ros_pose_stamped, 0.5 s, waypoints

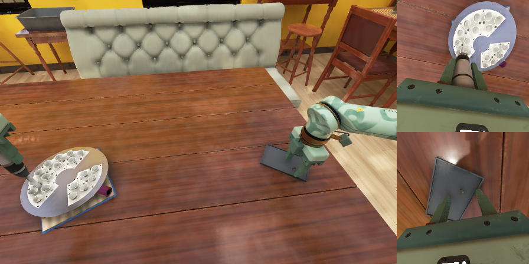R 487 -363 787, 0 5 -100, -100 2 0, 56. L 511 399 929, 1 0 -100, 1 -100 0, 32. Base. Head -8 46. Camera 176 -12 1302, 69 -10 -71, -14 -99 0
right_pose: {position: {x: 0.4869, y: -0.3630, z: 0.7867}, orientation: {x: -0.701, y: 0.713, z: 0.018, w: 0.019}}
right_gripper: {position: 0.0556}
left_pose: {position: {x: 0.5110, y: 0.3988, z: 0.9289}, orientation: {x: 1.000, y: 0.003, z: 0.004, w: 0.000}}
left_gripper: {position: 0.0321}
base: {forward: 0.0000, left: 0.0000, turn_left: 0.000}
head: {pan: -0.140, tilt: 0.796}

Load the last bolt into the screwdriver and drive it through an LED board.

right_pose: {position: {x: 0.4872, y: -0.3628, z: 0.7867}, orientation: {x: -0.701, y: 0.713, z: 0.017, w: 0.019}}
left_pose: {position: {x: 0.5101, y: 0.3989, z: 0.9239}, orientation: {x: 1.000, y: 0.003, z: 0.003, w: 0.001}}
left_gripper: {position: 0.0224}
